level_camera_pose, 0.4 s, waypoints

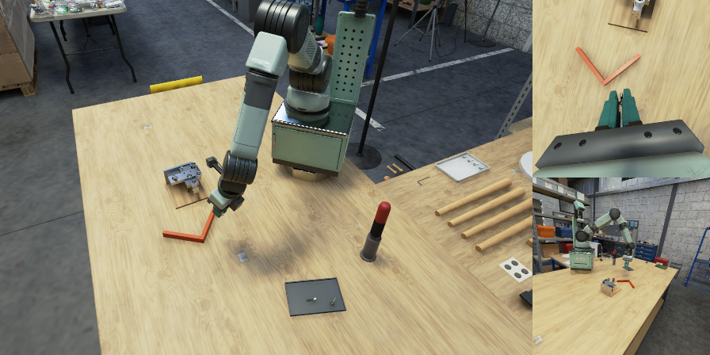R -126 715 670, -30 92 25, 62 -1 79, 11. Camera 841, 1 66 75, 100 -1 0
R468679418470592525562499579011

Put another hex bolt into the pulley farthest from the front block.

R453679436494600506559499581000
